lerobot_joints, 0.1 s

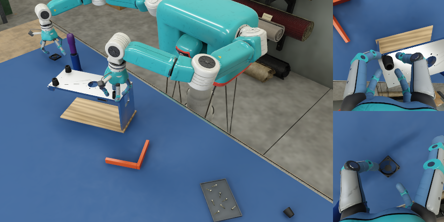R joints 59 84 -67 56 -78 79 -25, 455 -664 44, 0 0 -100, -99 -17 0, 55, tips 0 -34 115, 96 0 108, 0 34 115, -96 0 109. L joints 94 25 -59 68 -92 94 32, 543 15 185, 5 -17 -98, 87 -48 13, 46, tips 0 29 123, 29 0 123, 0 -30 123, -29 0 123. Torso joints 337. Base. Camera 1054 800 910, -53 -53 -66, -71 70 1
{"right_j1.pos": 59.4, "right_j2.pos": 83.8, "right_j3.pos": -67.4, "right_j4.pos": 56.0, "right_j5.pos": -78.4, "right_j6.pos": 78.6, "right_j7.pos": -25.0, "right_grip.pos": 44, "right_thumb_x.pos": 0.0, "right_thumb_y.pos": -34.3, "right_thumb_z.pos": 115.1, "right_index_x.pos": 96.5, "right_index_y.pos": 0.0, "right_index_z.pos": 108.2, "right_middle_x.pos": 0.0, "right_middle_y.pos": 34.5, "right_middle_z.pos": 115.1, "right_ring_x.pos": -95.7, "right_ring_y.pos": 0.0, "right_ring_z.pos": 109.1, "left_j1.pos": 94.0, "left_j2.pos": 25.0, "left_j3.pos": -59.0, "left_j4.pos": 67.5, "left_j5.pos": -91.6, "left_j6.pos": 93.6, "left_j7.pos": 31.9, "left_grip.pos": 36, "left_thumb_x.pos": 0.0, "left_thumb_y.pos": 29.4, "left_thumb_z.pos": 122.7, "left_index_x.pos": 29.4, "left_index_y.pos": 0.0, "left_index_z.pos": 122.7, "left_middle_x.pos": 0.0, "left_middle_y.pos": -29.6, "left_middle_z.pos": 122.7, "left_ring_x.pos": -29.5, "left_ring_y.pos": 0.0, "left_ring_z.pos": 123.0, "t1.pos": 336.6, "forward.pos": 0.0, "left.pos": 0.0, "turn_left.pos": 0.0}

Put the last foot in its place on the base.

{"right_j1.pos": 59.3, "right_j2.pos": 83.8, "right_j3.pos": -67.5, "right_j4.pos": 56.0, "right_j5.pos": -78.4, "right_j6.pos": 78.6, "right_j7.pos": -25.0, "right_grip.pos": 45, "right_thumb_x.pos": 0.0, "right_thumb_y.pos": -34.3, "right_thumb_z.pos": 115.1, "right_index_x.pos": 96.6, "right_index_y.pos": 0.0, "right_index_z.pos": 108.1, "right_middle_x.pos": 0.0, "right_middle_y.pos": 35.1, "right_middle_z.pos": 115.5, "right_ring_x.pos": -96.8, "right_ring_y.pos": 0.0, "right_ring_z.pos": 108.4, "left_j1.pos": 94.9, "left_j2.pos": 25.1, "left_j3.pos": -58.6, "left_j4.pos": 67.1, "left_j5.pos": -91.1, "left_j6.pos": 94.3, "left_j7.pos": 31.9, "left_grip.pos": 36, "left_thumb_x.pos": 0.0, "left_thumb_y.pos": 29.5, "left_thumb_z.pos": 122.7, "left_index_x.pos": 29.5, "left_index_y.pos": 0.0, "left_index_z.pos": 122.7, "left_middle_x.pos": 0.0, "left_middle_y.pos": -29.8, "left_middle_z.pos": 122.7, "left_ring_x.pos": -29.6, "left_ring_y.pos": 0.0, "left_ring_z.pos": 122.9, "t1.pos": 336.7, "forward.pos": 0.0, "left.pos": 0.0, "turn_left.pos": 0.0}
